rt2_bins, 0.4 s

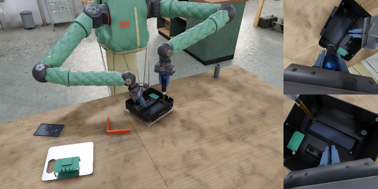R 648 -111 48, 22 38 -90, 87 -50 0, 7. L 672 11 193, 0 0 -100, -77 -64 0, 34. Camera 1693 -548 913, -76 31 -57, 39 92 -2

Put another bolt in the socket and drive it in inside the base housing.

0 125 121 158 128 128 128 235 129 128 160 128 128 128 255
